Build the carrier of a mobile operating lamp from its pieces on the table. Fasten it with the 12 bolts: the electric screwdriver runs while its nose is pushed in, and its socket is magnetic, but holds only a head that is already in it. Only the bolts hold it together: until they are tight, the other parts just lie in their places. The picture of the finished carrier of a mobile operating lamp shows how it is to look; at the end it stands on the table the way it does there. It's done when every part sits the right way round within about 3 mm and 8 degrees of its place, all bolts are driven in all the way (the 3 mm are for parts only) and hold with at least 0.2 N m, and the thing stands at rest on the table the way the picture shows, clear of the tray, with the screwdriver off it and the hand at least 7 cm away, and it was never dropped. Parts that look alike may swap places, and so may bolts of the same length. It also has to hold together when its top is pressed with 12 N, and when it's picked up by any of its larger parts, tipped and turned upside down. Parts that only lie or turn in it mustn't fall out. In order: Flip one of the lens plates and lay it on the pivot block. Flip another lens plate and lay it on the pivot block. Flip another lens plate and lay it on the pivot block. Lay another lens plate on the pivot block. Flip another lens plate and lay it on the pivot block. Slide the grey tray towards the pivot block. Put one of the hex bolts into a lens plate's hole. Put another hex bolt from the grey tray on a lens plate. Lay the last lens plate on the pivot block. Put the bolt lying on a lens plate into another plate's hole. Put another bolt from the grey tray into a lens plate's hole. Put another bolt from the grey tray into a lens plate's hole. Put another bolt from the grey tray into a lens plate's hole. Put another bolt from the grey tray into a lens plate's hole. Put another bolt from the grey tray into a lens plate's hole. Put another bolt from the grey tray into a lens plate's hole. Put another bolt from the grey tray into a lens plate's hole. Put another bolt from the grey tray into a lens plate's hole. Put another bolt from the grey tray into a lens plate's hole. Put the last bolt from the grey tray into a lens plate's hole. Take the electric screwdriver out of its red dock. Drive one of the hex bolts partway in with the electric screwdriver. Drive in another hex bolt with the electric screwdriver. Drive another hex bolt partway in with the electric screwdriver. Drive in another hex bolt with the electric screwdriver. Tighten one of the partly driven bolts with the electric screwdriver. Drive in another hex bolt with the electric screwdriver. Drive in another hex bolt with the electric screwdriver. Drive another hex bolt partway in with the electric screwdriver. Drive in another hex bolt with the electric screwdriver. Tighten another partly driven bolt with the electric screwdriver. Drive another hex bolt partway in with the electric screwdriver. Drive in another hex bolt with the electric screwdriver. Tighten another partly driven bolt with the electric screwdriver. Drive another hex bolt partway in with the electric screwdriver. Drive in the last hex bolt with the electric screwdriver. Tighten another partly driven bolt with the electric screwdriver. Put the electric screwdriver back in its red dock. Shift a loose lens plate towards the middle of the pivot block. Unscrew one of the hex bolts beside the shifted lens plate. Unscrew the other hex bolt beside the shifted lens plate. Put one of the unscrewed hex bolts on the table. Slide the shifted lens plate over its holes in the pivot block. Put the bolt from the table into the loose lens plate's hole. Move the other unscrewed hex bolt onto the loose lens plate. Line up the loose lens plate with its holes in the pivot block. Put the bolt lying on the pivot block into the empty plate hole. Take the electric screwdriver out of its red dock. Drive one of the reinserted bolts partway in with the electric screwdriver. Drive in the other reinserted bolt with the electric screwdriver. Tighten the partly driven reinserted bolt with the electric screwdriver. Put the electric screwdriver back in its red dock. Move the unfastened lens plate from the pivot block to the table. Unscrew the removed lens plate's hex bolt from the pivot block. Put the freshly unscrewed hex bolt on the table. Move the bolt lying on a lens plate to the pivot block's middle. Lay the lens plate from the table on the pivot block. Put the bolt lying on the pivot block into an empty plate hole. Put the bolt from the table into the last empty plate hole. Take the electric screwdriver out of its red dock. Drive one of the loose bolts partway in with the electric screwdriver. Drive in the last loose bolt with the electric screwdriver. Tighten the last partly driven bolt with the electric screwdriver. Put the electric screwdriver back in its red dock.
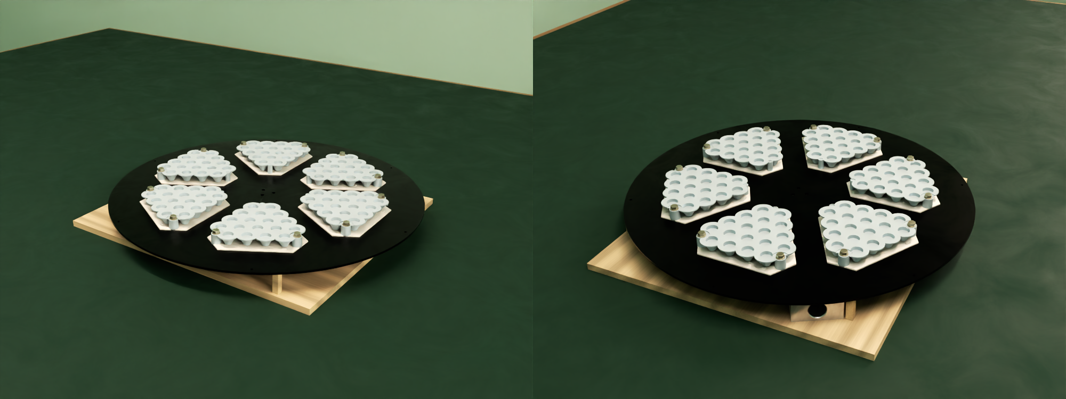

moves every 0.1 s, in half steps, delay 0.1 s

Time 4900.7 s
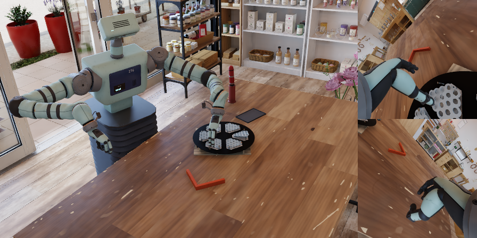C529 R406716576502600500574498433018t514518591i514560592m505536562e315670605 L525731610502600501529499596078t513506604i518416606m503415605e528695706

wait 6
Lt500495501i499504501m501503500
Lt502479499i497513502m500519496
Lt504462483i496528502m501541481
Lt505463466i497534500m501542468
Lt503477467i500532497m502528465
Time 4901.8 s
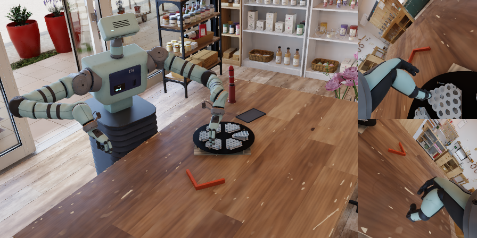C529 R406716576502600500574498433018t514518591i514560592m505536562e315670605 L525731610502600501529499596025t515477599i514434608m504445595e528695706

Lt501492477i501519497m501511477
Lt500499490i500508498
Lt500500495i500503499m500501494
hold
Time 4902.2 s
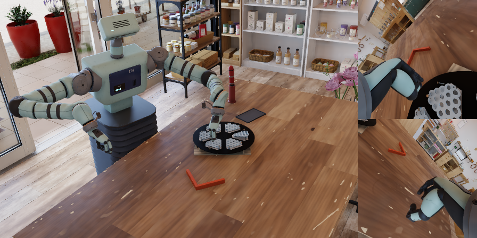C529 R406716576502600500574498433018t514518591i514560592m505536562e315670605 L525731610502600501529499596000t517463570i514458605m505463566e528695706

hold
L500500503
L500506503
L500514503
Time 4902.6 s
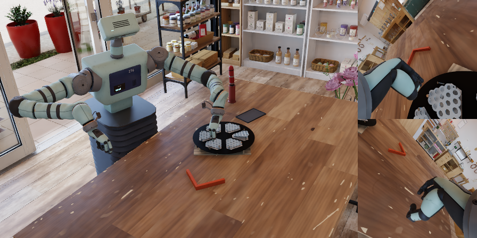C529 R406716576502600500574498433018t514518591i514560592m505536562e315670605 L525732610502600501529499596000t517463568i515460605m505464563e528695706

L500520503
L500524503
L499524504
L499518504
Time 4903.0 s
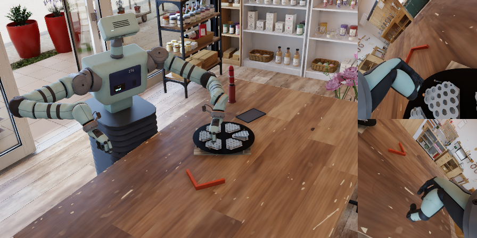C529 R406716576502600500574498433018t514518591i514560592m505536562e315670605 L525737611502600501529499596000t517463568i515460605m505464563e527698707

L499512501
L499506501
hold
hold
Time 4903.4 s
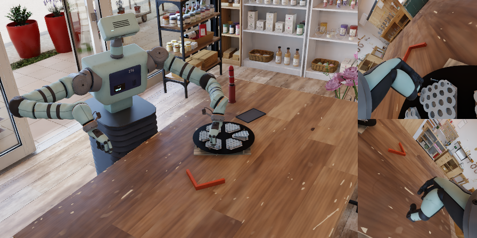C529 R406716576502600500574498433018t514518591i514560592m505536562e315670605 L525740611502600501529499596000t517463568i515460605m505464563e527699707

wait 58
L500498503
L500500503
L500502503
L500502503
